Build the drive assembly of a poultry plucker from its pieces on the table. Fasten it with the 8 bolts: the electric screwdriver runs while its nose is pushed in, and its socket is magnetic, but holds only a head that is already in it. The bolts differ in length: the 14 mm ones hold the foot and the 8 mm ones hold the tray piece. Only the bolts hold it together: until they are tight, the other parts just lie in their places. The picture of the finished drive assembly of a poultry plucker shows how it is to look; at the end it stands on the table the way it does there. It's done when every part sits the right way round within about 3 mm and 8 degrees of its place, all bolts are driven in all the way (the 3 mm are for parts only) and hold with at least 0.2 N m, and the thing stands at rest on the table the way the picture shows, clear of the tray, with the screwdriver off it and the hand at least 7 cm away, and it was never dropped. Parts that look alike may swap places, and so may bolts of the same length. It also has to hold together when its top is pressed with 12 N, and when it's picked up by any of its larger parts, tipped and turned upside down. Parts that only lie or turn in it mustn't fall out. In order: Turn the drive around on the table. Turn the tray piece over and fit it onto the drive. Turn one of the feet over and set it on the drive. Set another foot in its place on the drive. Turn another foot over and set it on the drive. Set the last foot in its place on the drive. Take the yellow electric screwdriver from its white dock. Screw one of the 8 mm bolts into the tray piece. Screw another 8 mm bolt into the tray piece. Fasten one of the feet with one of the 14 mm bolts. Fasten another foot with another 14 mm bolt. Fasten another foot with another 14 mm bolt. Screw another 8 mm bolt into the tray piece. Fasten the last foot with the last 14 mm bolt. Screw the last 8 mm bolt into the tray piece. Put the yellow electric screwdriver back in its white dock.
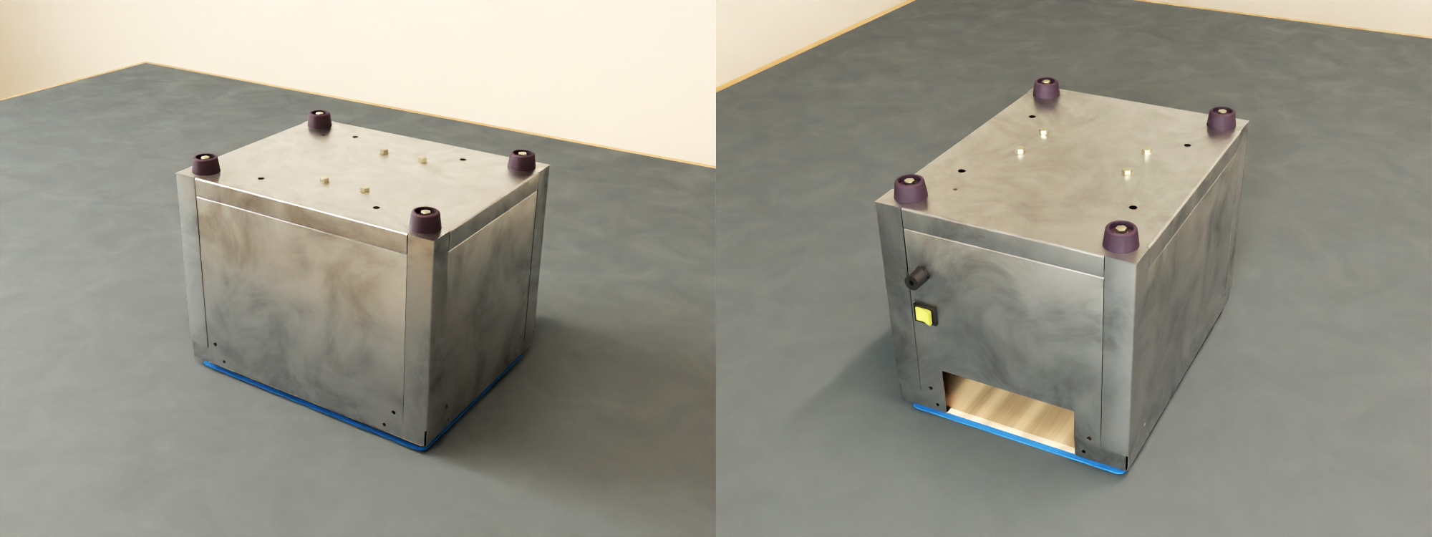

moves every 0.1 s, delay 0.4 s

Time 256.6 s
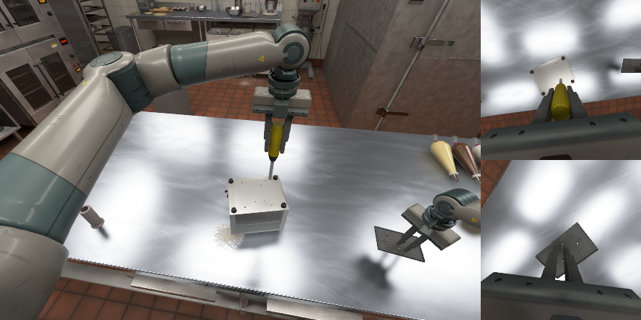C544 R643684330502600501460500591015e657580253 L522598361501600500599499485032e438543348

R498503500500503500500
R499503499
R499503499
R499503499
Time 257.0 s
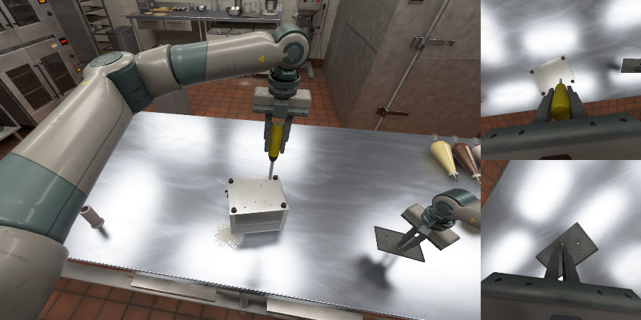C544 R643685330503600501461500592008e657580254 L522598361501600500599499485032e438543348

R499503500
R499502500
R499502499
hold
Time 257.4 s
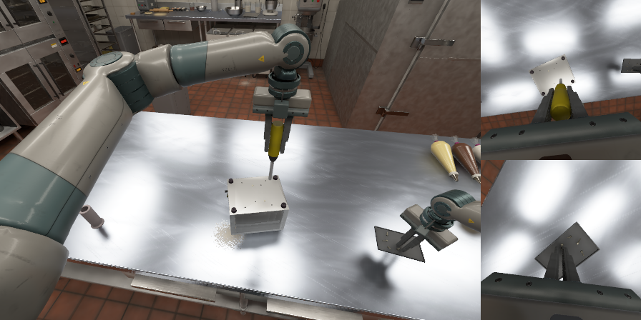C544 R642686330503600501463500593008e656581254 L522598361501600500599499485032e438543348

R499501499
R499501499
R499498499
hold
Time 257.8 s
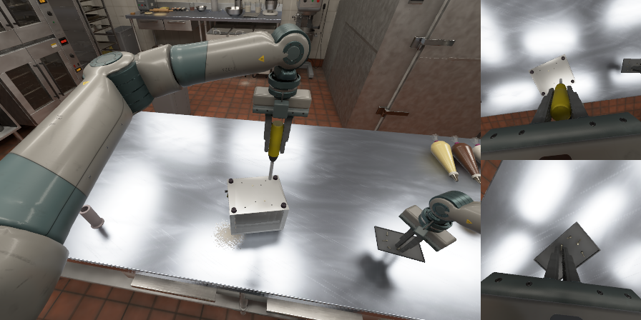C544 R642688330503600501463500593008e656581255 L522598361501600500599499485032e438543348

hold
hold
hold
hold
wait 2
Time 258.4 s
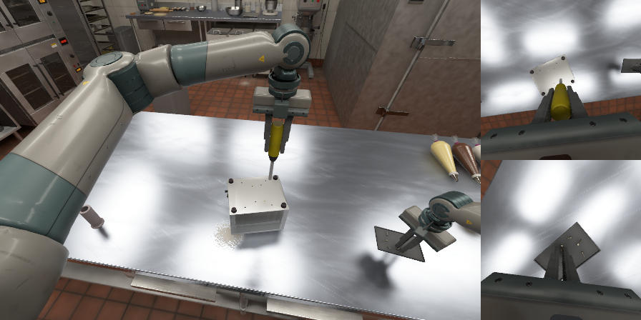C544 R642687330503600501463500593008e656581255 L522598361501600500599499485032e438543348

hold
hold
hold
hold
hold
R499499500500500500497
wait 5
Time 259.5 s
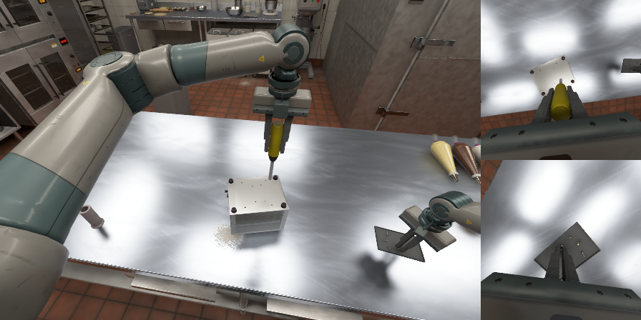C544 R642688330503600501463500593002e656581255 L522598361501600500599499485032e438543348

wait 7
R499498499500500500497
R498495499
R496491499500500501500
R489484502500502506500
R480477505499504513500
R465471510498507522500
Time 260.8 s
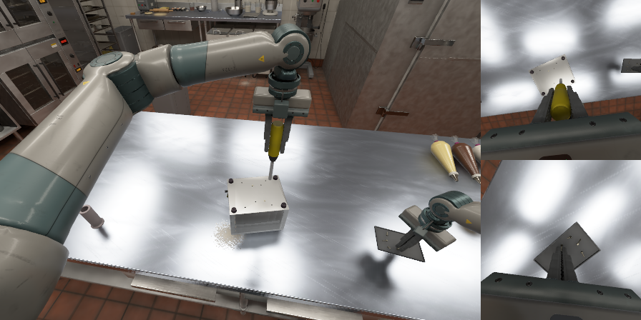C544 R642688330502600501463500593002e656581255 L522598361501600500599499485032e438543348

R452467515497509530500
R441466518496510534500
R434467521496510535500
R430468522496510534500
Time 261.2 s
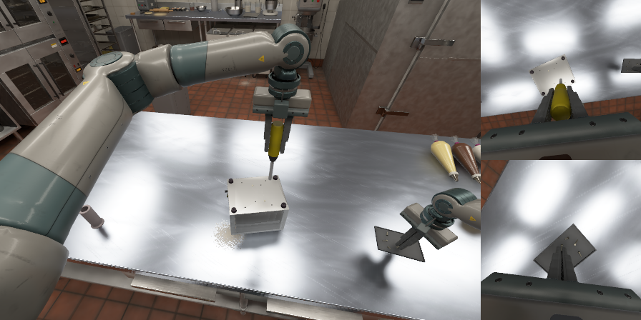C544 R639683331494600500465498594002e657580254 L522598361501600500599499485032e438543348

R428468522497510532500
R428469521497509530500
R429471520497509528500e487518517
R429474520497508526500
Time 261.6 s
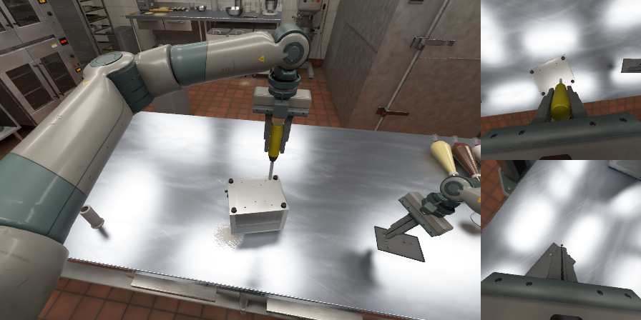C544 R620673337459591498478492597002e654583258 L522598361501600500599499485032e438543348

R429476519498507524500
R428477518498507523500
R428476517498507522500
R428477516498507521500
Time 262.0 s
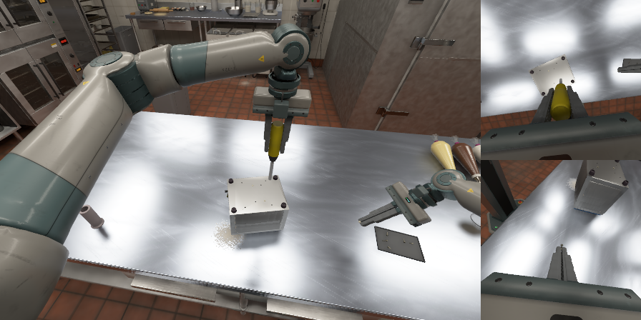C544 R597663344432573501491491599002e651588263 L522598361501600500599499485032e438543348

R430476516498507520500
R430477517498506519500
R430479517498506519500e475527517 L500499499
R431480517498506518500 L502501499
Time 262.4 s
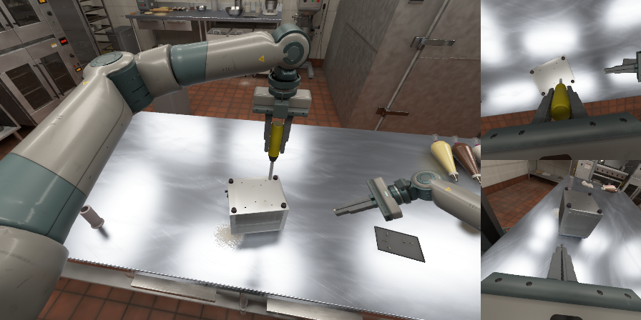C544 R575656350416554505501493600002e646596267 L522598361501600500599499485032e438543348

R433482516498506517500 L504504499
R440483513499505514500 L507507498
R447486510499504511500 L509510497
R459490507500503507500 L509511497
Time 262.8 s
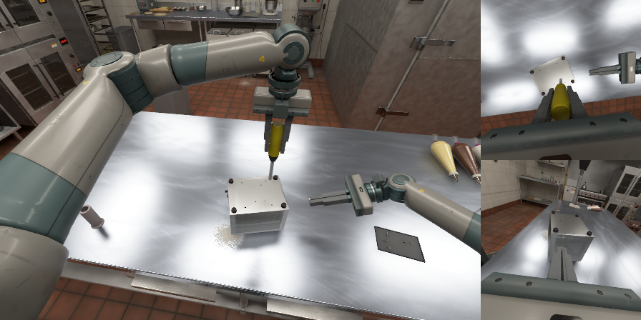C544 R552649356407535510509496600002e639604272 L522598361501600500599499485032e439543348

R470494504500501505500 L508511497
R481498502 L506509498
R489499501500500501500 L504507498
hold
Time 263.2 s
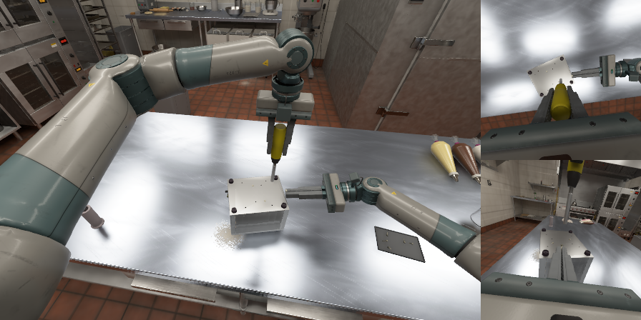C544 R533645360403520514514500599002e631612275 L525601361501600500599499485032e442545348

L500501499
hold
hold
hold
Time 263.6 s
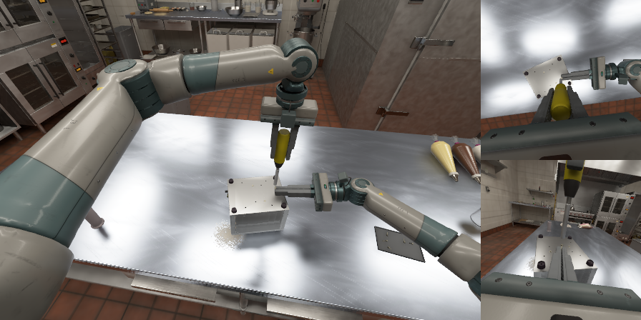C544 R527644361403517514515500599002e629614276 L527604361501600500599499485032e443547348

hold
hold
hold
hold
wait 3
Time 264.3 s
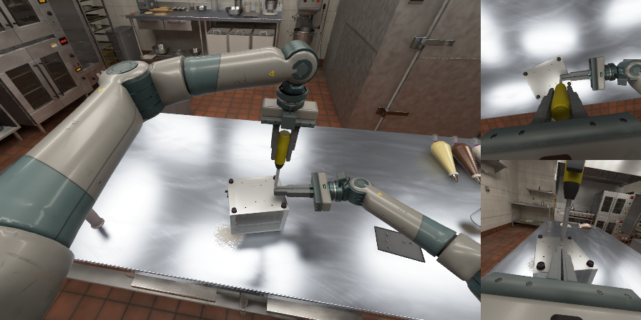C544 R527644361403517514515500599002e629614277 L527605361501600500599499485032e443547348

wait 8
L498501499
L498504500
L498506500500499500500
L498506499
L499504499
L499503499
L499501499501506500500
L499501499501514500500
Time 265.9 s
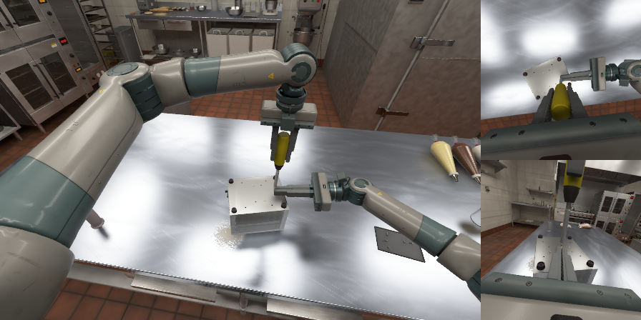C544 R527644361403517514515500599002e629614277 L527607361501600500599499486032e443548348

L498501499500520500500
R499498499 L497501499500522500500
L497500498500523500500
L497500497500523500500
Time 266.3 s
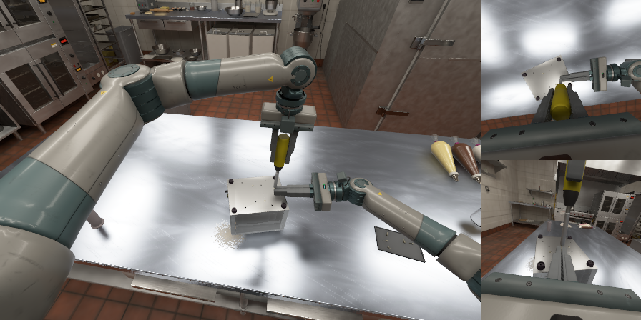C544 R527644361403517514515500599002e629614277 L527608361501600500598500480032e443549348

L499500497500523500500
L500500498500523501500
L501499499500524500500
L500499500500523500500
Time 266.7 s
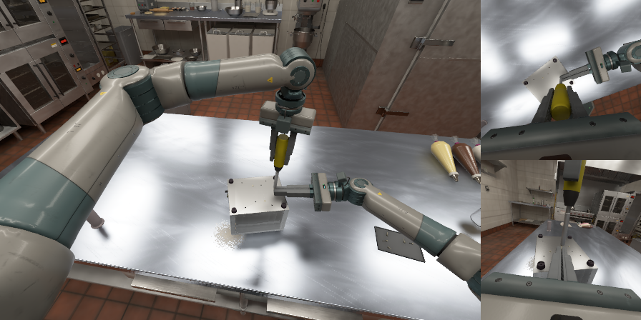C544 R527645361403518514515500599002e629613277 L527608361501600500590499456032e443549348

L499499500500511500500
L498500499500496500500
L498499499500477500500
L498499499500463500500
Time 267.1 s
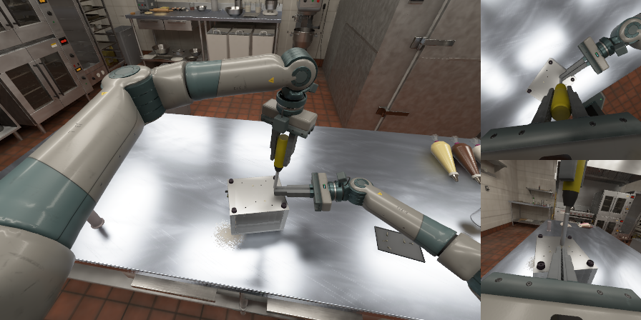C544 R527644361403518515515500599001e629613277 L527608361500600500575500434032e443549348

L499499499500453500500
L499500499501449500500
L499499498501448500500
L499499498501448500500
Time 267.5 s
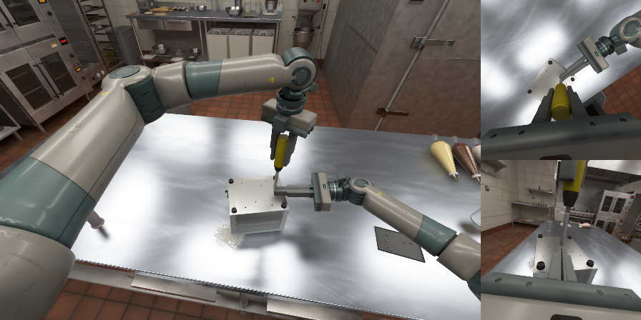C544 R527644361403518514515500599002e629613277 L527608361500600500585500447032e443549348

L499499499500447500500
L499499499500448500500
L499499499500460500500
hold
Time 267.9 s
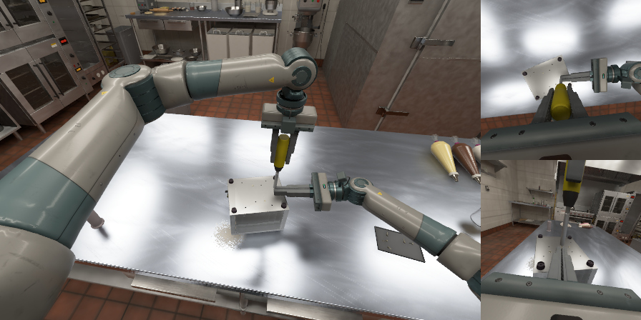C544 R527644361403517514515500599001e629613277 L527608361500600501600500502032e443549348

hold
L498498499
hold
hold
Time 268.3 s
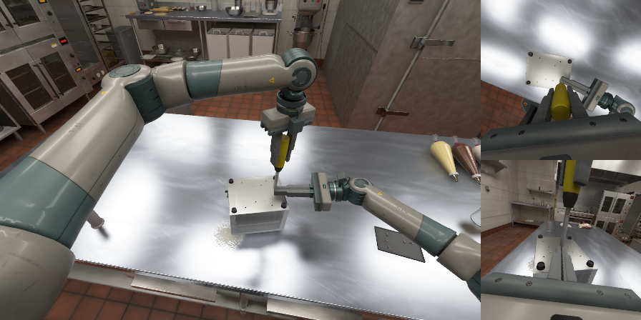C544 R527644361403517514515500599001e629613277 L527609361500600500588500547032e444549348

hold
L499498499500509500500
L499498499500521500500
L499498499500531500500
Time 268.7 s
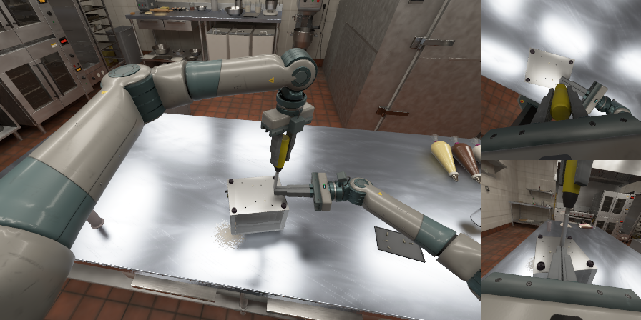C544 R527644361403517514515500599001e629613277 L527608361500600500587500549032e443549348

L498499499500536500500
L498499499501538500500
L498499499501539500500
L498498499500530500500
